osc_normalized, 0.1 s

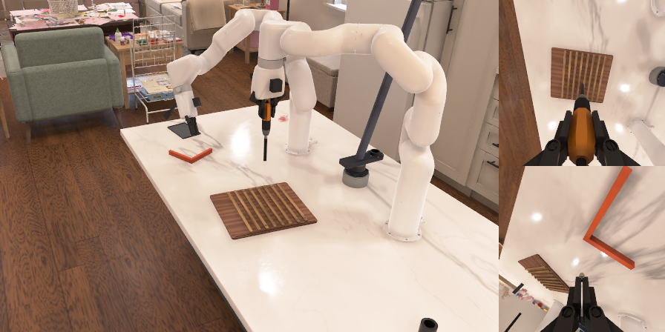R 499 -442 898, -6 52 -85, -60 -70 -39, 2. L 410 -8 1132, 1 -3 -100, -100 0 -1, 27. Camera 1141 1253 1740, -41 -77 -49, -89 46 2

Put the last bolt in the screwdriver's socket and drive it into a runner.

[-0.004, 0.023, 0.001, 0.027, -0.033, 0.073, 0.99, 0.000, 0.000, 0.000, 0.000, 0.000, 0.000, 0.97]
